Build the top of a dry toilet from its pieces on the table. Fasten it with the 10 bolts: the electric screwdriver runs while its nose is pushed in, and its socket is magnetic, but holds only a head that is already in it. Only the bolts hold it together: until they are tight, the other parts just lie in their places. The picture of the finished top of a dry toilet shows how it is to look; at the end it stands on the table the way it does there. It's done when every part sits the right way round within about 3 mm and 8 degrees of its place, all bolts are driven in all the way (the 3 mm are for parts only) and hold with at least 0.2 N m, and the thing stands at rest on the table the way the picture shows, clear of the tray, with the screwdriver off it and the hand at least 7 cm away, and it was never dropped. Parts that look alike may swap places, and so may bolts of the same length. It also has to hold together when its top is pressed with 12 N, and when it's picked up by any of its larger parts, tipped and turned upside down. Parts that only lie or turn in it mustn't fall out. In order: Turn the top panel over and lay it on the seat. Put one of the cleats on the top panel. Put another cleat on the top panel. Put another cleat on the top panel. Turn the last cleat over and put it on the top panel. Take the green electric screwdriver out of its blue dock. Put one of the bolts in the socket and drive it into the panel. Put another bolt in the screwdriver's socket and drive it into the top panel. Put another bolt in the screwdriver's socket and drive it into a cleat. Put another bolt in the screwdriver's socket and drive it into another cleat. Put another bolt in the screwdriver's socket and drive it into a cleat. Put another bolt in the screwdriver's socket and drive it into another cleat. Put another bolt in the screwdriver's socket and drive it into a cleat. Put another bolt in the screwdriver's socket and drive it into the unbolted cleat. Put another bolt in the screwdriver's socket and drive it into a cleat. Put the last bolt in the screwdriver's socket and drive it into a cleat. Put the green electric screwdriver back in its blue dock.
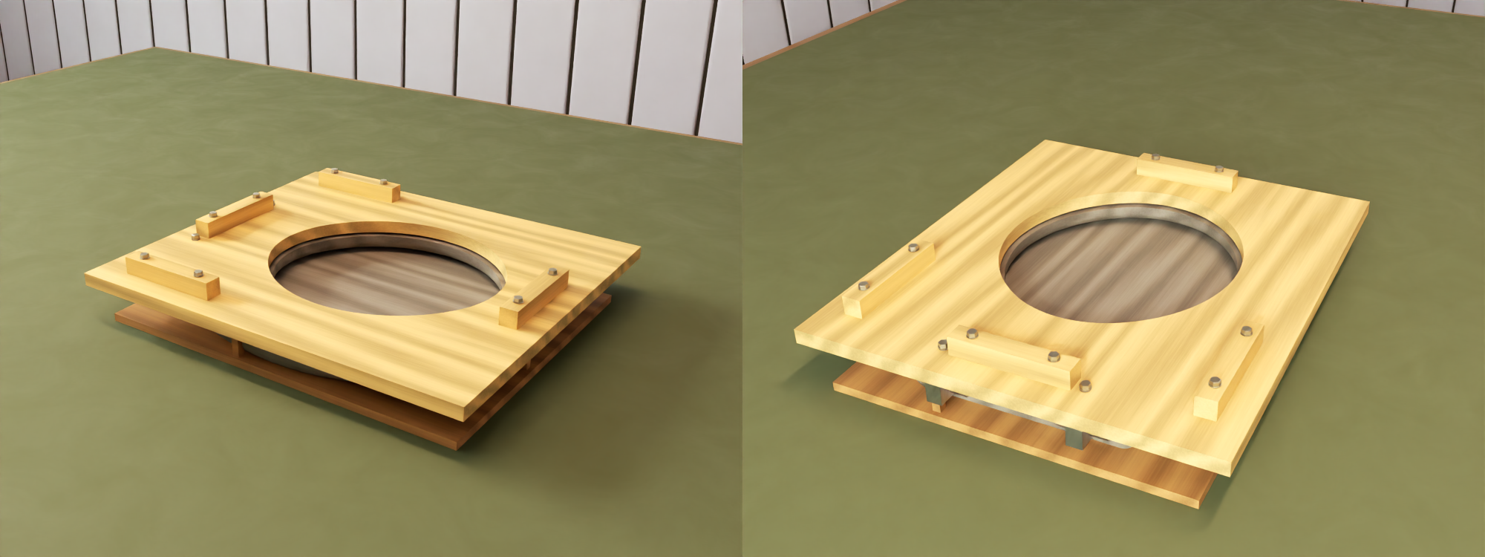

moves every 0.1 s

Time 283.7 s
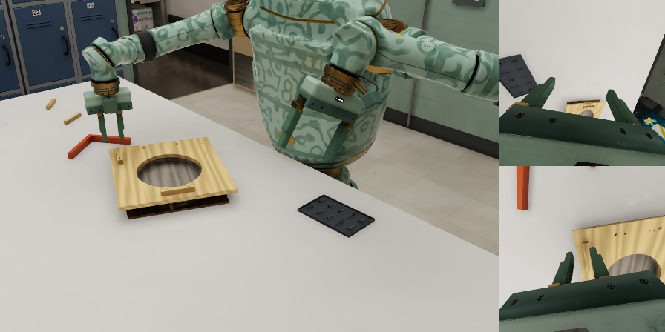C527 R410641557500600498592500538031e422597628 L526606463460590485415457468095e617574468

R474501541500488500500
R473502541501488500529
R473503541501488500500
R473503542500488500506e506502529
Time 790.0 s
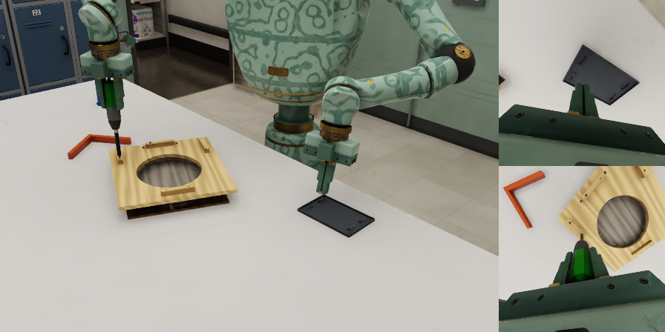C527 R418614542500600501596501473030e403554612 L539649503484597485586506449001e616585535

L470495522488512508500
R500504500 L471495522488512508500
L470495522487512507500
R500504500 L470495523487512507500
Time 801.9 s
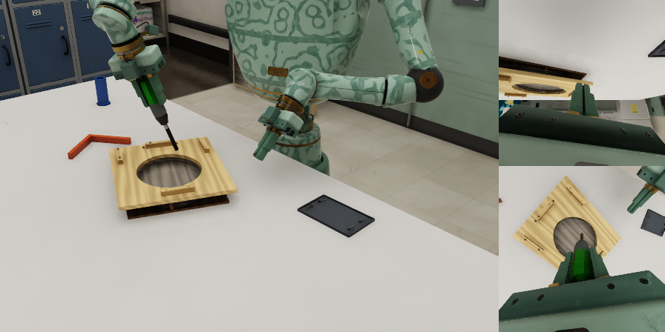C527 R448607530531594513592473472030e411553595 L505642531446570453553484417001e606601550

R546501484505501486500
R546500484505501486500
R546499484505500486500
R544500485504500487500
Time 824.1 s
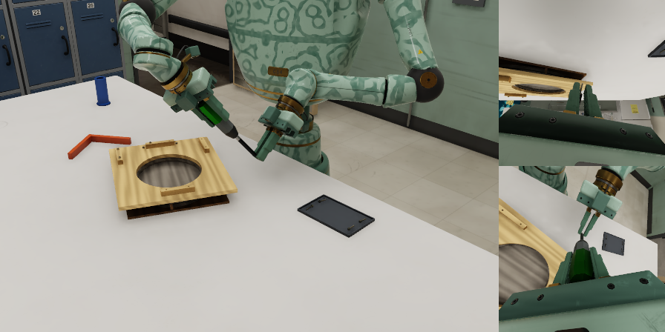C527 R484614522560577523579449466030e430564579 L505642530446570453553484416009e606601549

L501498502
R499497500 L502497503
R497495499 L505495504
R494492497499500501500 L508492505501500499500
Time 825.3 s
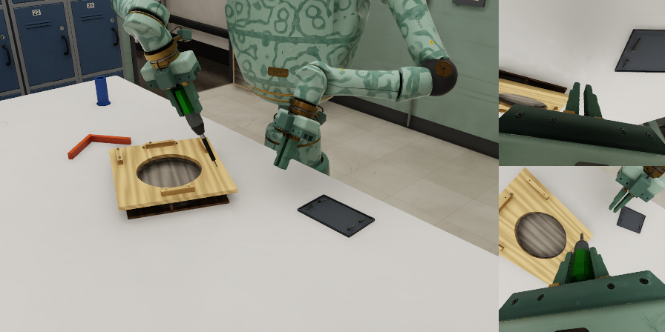C527 R467605511530595512592474471030e430551575 L519644520466589470553492416009e610593540

R474492482494500517500 L521509477512497488500
R475494483494500516500 L521508477512497488500
R477498484494500515500 L520508477512498488500
R482504488495500511500 L520507477512498488500
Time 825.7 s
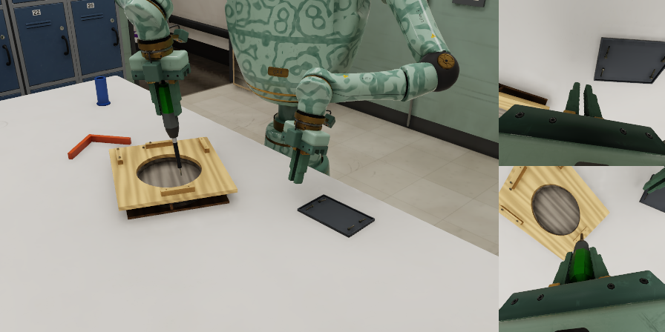C527 R457603504507600503596494473030e432547572 L527648509483597485556497417009e607588533

R488508492497499508500 L519508479511497488500
R494511496 L516510482509498490500
R498510499499500502500 L512514488507499492500
R500506501 L508517493504499495500
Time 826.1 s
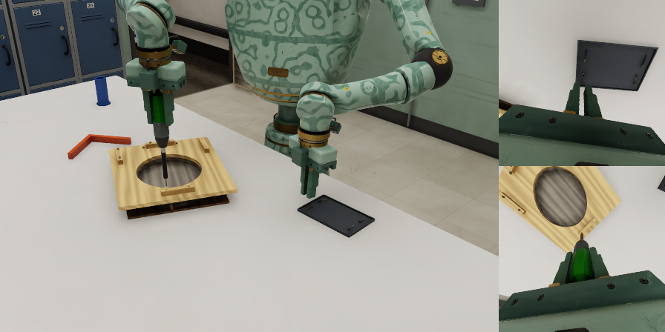C527 R453607502500600501596501473030e434548571 L534652502498600499558500418009e601586529

R500502501 L504517496
L502514499
L501510500500500500500
L500506501
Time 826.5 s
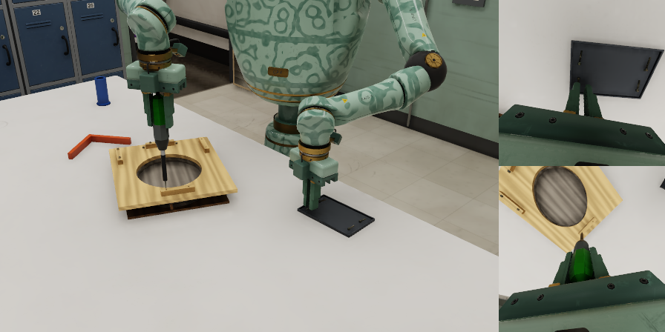C527 R453608502499600500596501473030e434549571 L535658501500600500558500419009e599588530

L499504501
L499503501
L501502500
L502501498
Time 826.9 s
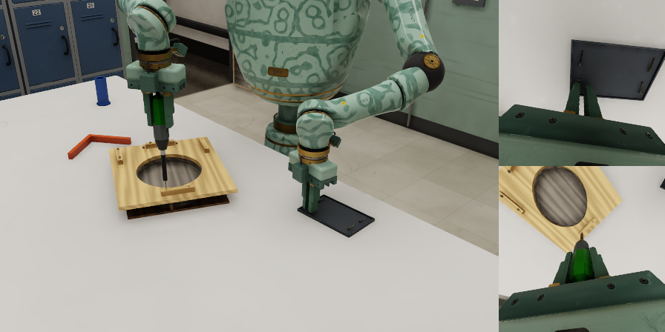C527 R453608502499600500596501473030e434549571 L535660501500600500558500419009e598588531

L504501496
L505501495
L505501496
L503499498
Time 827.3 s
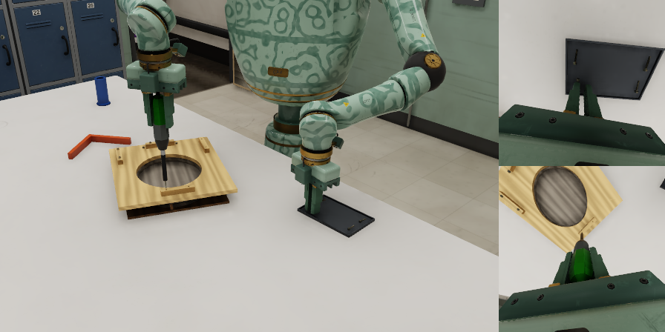C527 R453608502499600500596501473030e434549571 L536660499500600500558500419009e599588530

L501498500
L499496502
L497494503
L496493503
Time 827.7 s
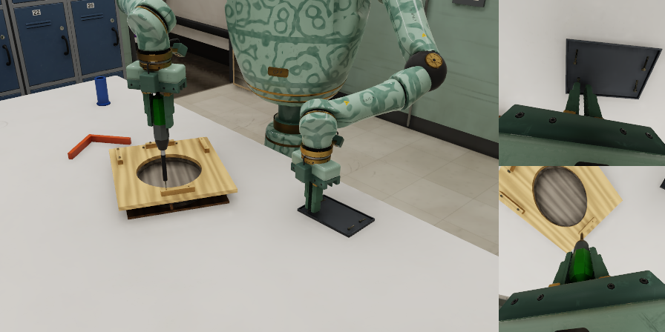C527 R453608502499600500596501473030e434549571 L536659499500600500558500419009e599587530

L495494503
L496496503
L498497502
L499498501
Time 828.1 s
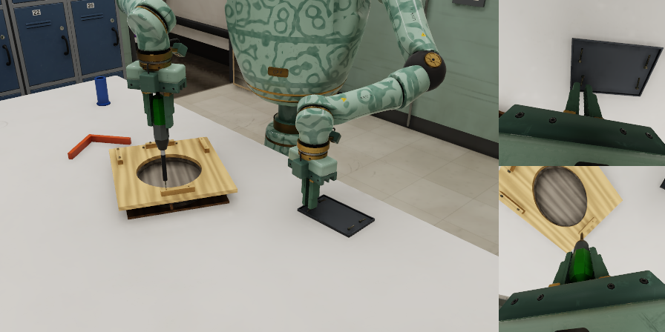C527 R453608502499600500596501473030e434549571 L534657500500600500558500419009e598587530

hold
hold
hold
hold
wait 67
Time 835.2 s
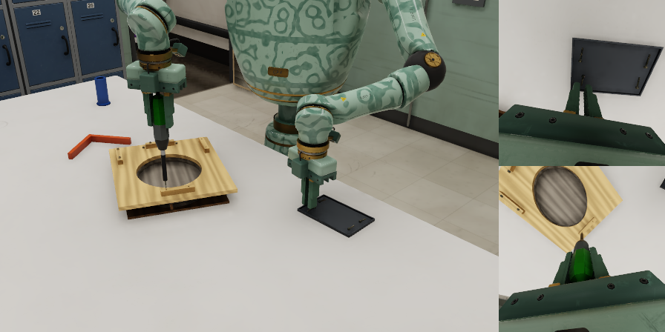C527 R453608502499600500596501473030e434549571 L534657500500600500558500419009e598587530

hold
hold
hold
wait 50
R501499501 L501501501500498500500
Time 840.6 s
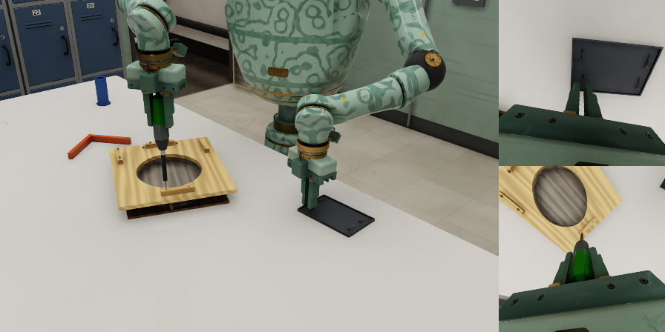C527 R453608502499600500596501473030e434549571 L534657500500600500558500419009e598587530

R501500501 L503502503500496500500
R501501501 L504503504500495500500
R500501500 L502503503
R500501500 L500504501
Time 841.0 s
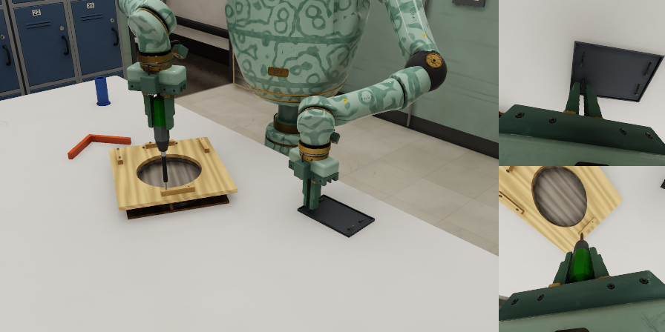C527 R453609502499600500596501473030e434549571 L535658501500600500562500422009e599588530

L500504500
R500500501 L500504501
L500504501
R500500501 L500503501
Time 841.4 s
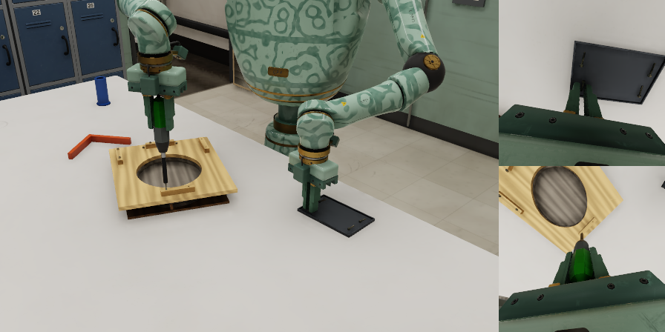C527 R453610502499600500596501473030e434550571 L535660501500600500562500422009e598588531

R500500501 L501502500
R501501501 L501501500
R501502501
R501504500
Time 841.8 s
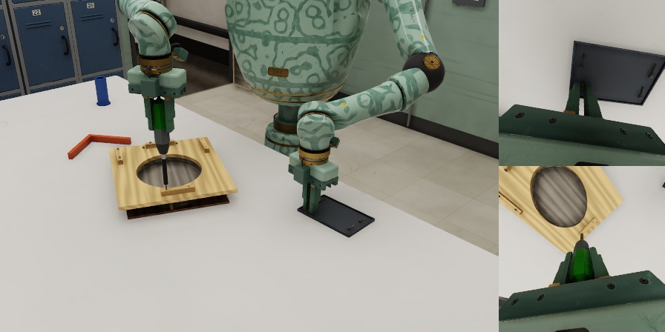C527 R453611502499600500596501473030e434550572 L535661501500600500562500422009e598589531

R500503500
R500502501
R500501501
R500501501
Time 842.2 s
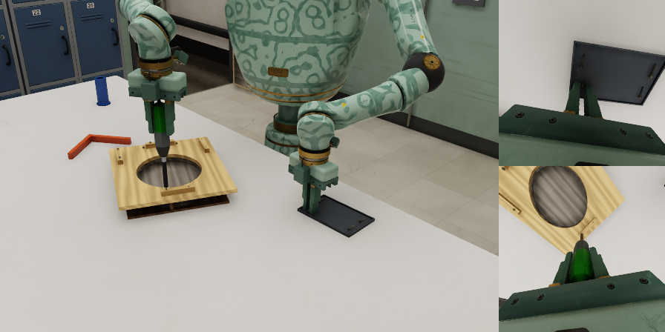C527 R453613502499600500596501473030e435551572 L535661501500600500562500422009e598589531

hold
hold
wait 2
Re504513501
hold
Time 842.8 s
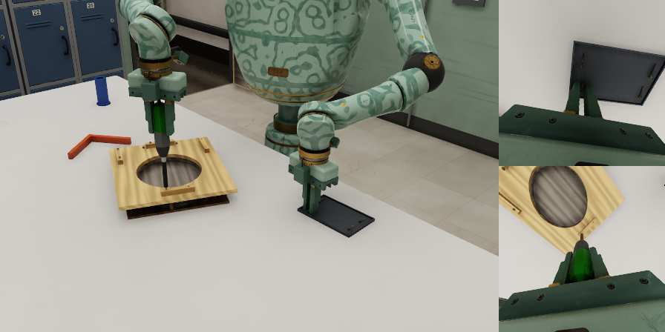C527 R453613502499600500596501473030e435553572 L535661501500600500562500422009e598589531

hold
L500500501
hold
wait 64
L500500500500500500491
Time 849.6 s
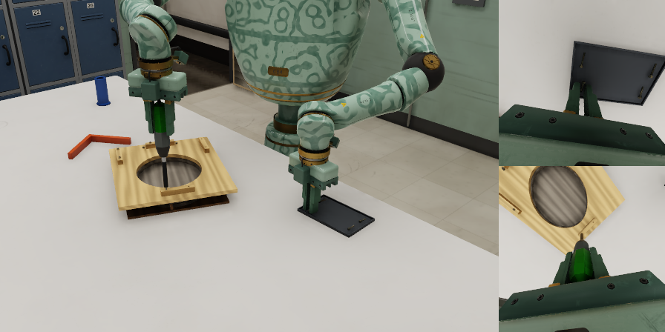C527 R453613502499600500596501473030e436554572 L535661501500600500562500422009e598589531

hold
hold
hold
L500497501
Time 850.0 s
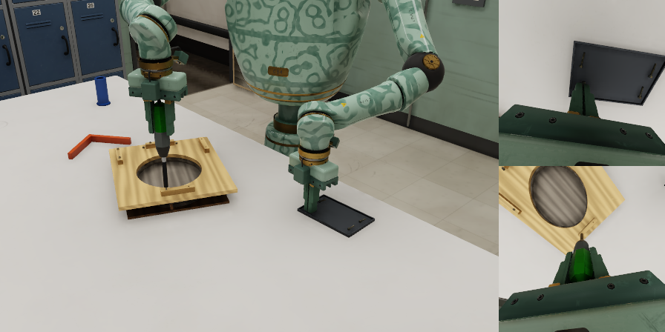C527 R453613502499600500596501473030e436554572 L535661501500600500562500422001e598588531

R500500500 L500493500
R500501500 L500488500500499500500
R500503500 L498483499500497501500
R500504501 L496480499501494503500
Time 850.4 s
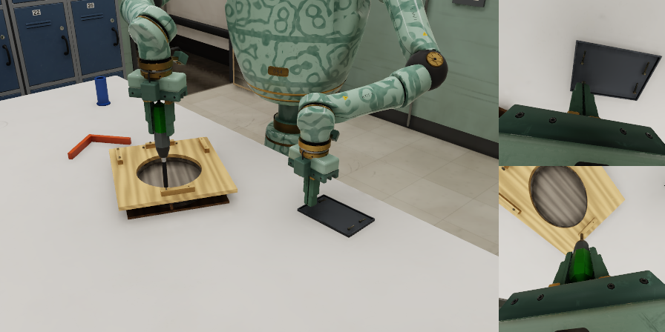C527 R453613502499600500596501473030e436554572 L534655501499600500565501424001e599587530

R500505501 L494480498502491506500
R500505501 L492483497503488508500
R500505500 L491487496504485509500
R500505500 L490490496504484509500
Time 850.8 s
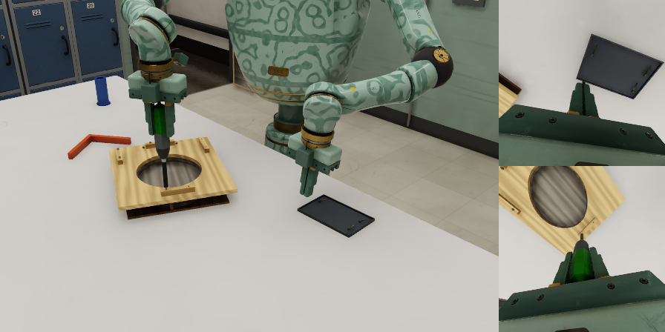C527 R453614502499600500596501473030e436555572 L531649500487599503577512437001e602585529

L489491496505484509500
L489492496505484509500
R500504501 L490492495506484509500
L490492495506484509500
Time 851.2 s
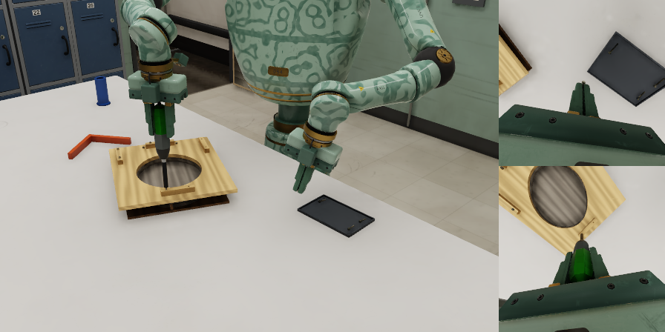C527 R453614502499600500596501473030e436555572 L527646498476597506586525455001e603585530

R500504501 L490491495507484509500
L490491496507484508500
L490490496508485508500
R500504501 L490490496508485509500
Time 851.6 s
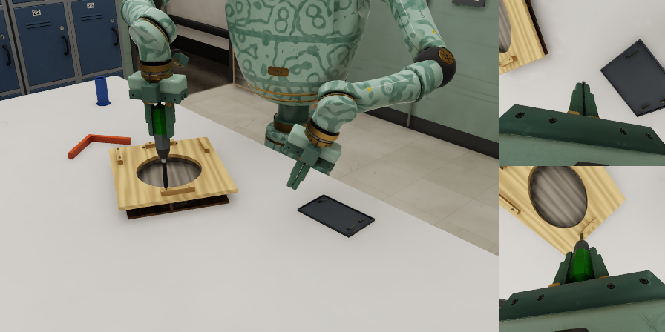C527 R453614502499600500596501473030e436555572 L522641496461592510590540482001e604586530

L490490496509485509500
L491490496509486508500
R500504500 L490489496510486508500
R500505500 L490489495510486508500
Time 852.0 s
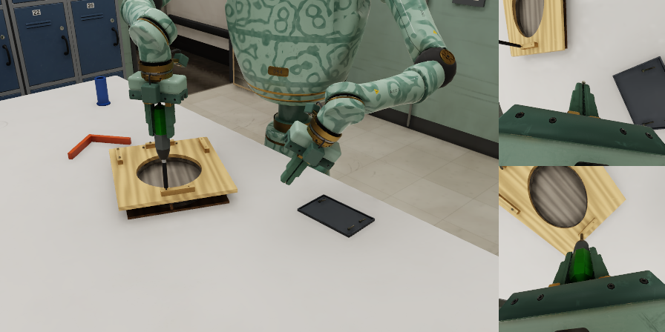C527 R453614502499600500596501473030e436555572 L518637494448585512586551507001e604586531

L490489495511486508500
L491489495511487508500
L491488496512487507500
L491488495512487507500
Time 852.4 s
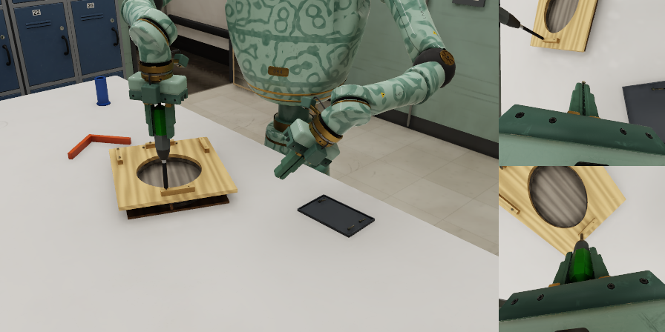C527 R453614502499600500596501473030e436555572 L514632492437577515576556532001e604587531

L491488495513488507500
R500504501 L492489495513488508500
L492488495513488508500
L492488496514489507500
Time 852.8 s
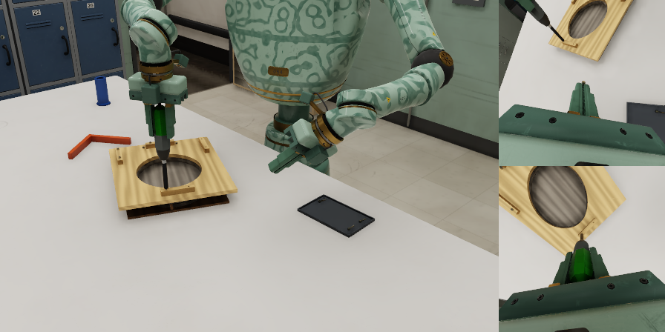C527 R453614502499600500596501473030e436555572 L511627490427566517563555555001e603587531

L491487495514490507500
R500504500 L492488495514491507500
L494489496513491506500
R500504501 L495491497510493505500
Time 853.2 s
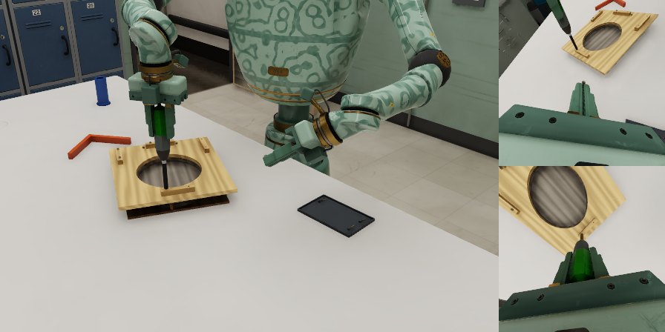C527 R453614502499600500596501473030e436555572 L508623488419556518550548573001e601587531

R500504501 L496494498507496503500
L498497499504498502500
hold
R500505501 L500500500
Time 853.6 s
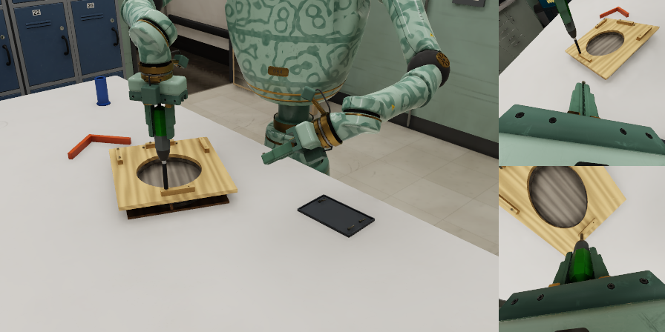C527 R453615502499600500596501473030e436555572 L507621488417553519546545576001e601588531

hold
hold
hold
hold
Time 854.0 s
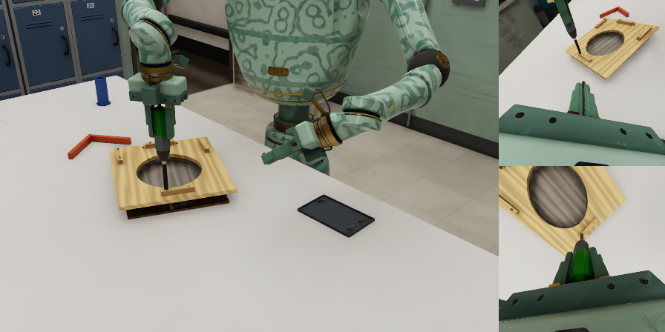C527 R453615502499600500596501473030e436556572 L507621488417553519546545576001e601588531

hold
hold
R500504500
hold
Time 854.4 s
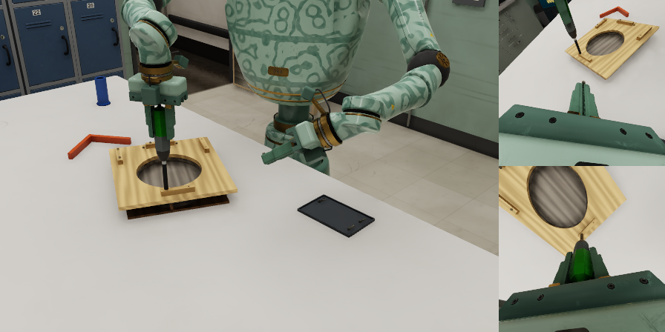C527 R453615502499600500596501473030e436556572 L507621488417553519547545576001e601588531

hold
R500504501
hold
hold
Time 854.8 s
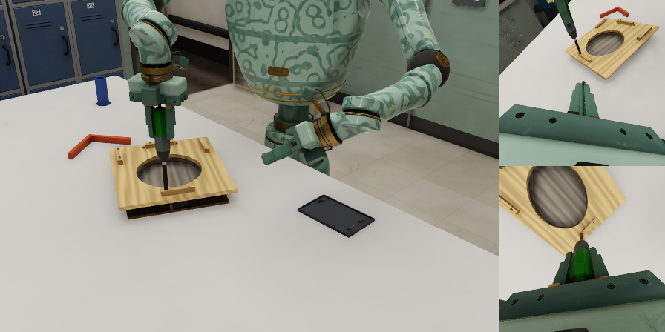C527 R453615502499600500596501473030e436556572 L507621488417553519547545576001e601588531

hold
hold
hold
hold
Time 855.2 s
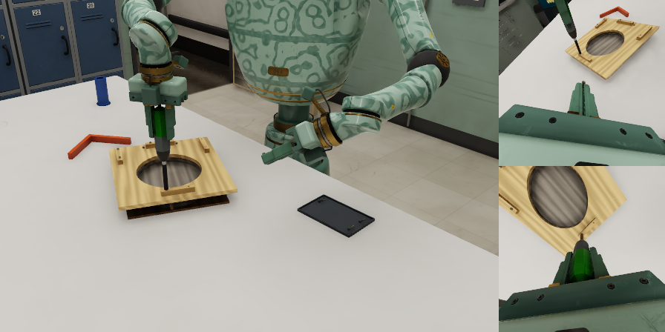C527 R453615502499600500597501474030e436556572 L507621488417553519547545576001e601588531

hold
hold
hold
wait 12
R500503500
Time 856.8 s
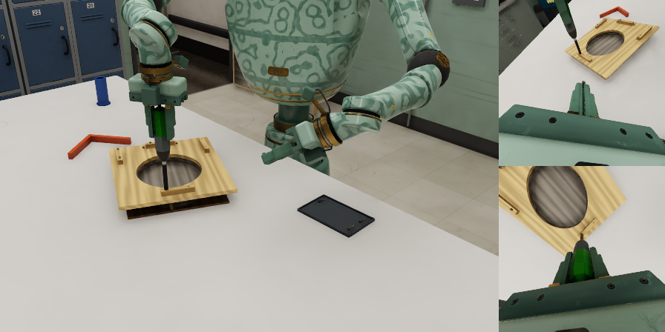C527 R453615502499600500596501473030e436556572 L507621488417553519547545576001e601588531

R500501500
R501498501
R501495501
R500492501
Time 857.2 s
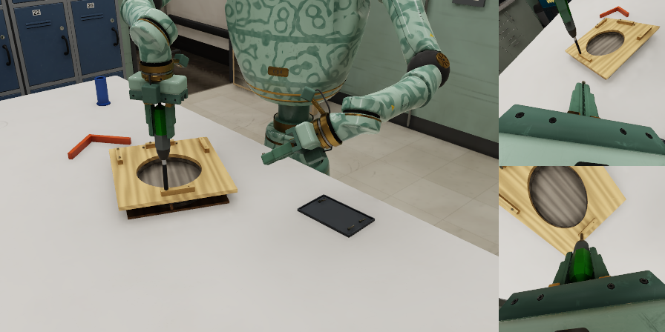C527 R453614502499600500596501473030e436555572 L507622487417553519547545576001e601588531

R501485501
R502479501
R506479502497500499500
R512480503494500498500
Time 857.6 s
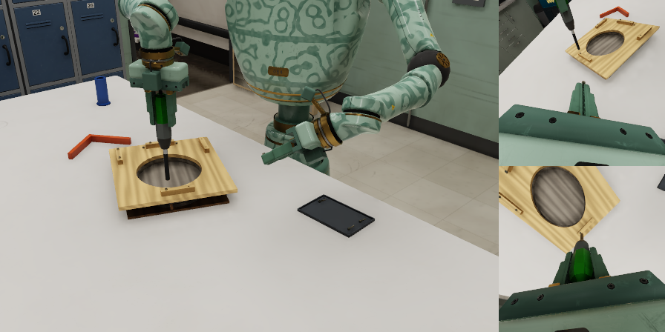C527 R455607502500600497596499473030e434552572 L507622487417553519547545576001e601588531

R521481506491500496500
R530482509488500495500 L500499501
R536484511486500494500
R539484511485500493500
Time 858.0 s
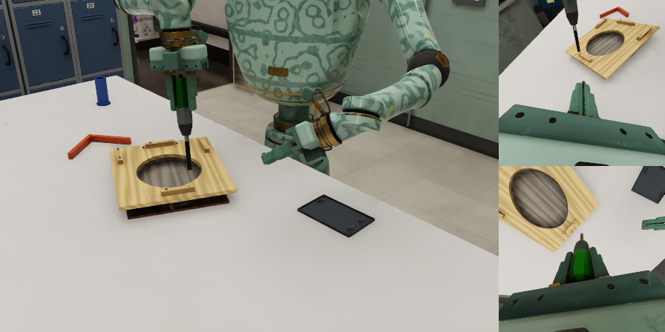C527 R467600505507598479596488474030e427553578 L507621487417553519547545576001e601588531

R540484511484500492500
R541484512483500492500
R541482512483499493500
R540481512484500493500
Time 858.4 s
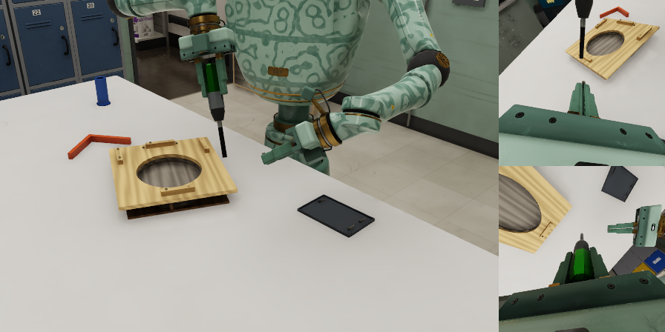C527 R484593510516589457594473479030e423556582 L507621487417553519547545576001e601588531

R538483510485500493500
R534488508486500494500
R526493504489499496500
R518499501493499497500
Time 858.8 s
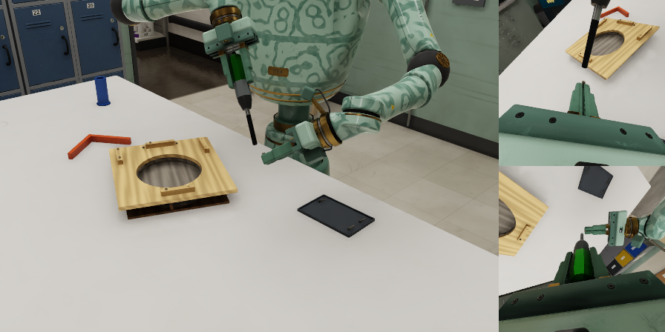C527 R497589512522578442592463485030e424561582 L507621487417553519547545576001e601588531

R511502497
R506504497
R502503498499500500500
R500501499
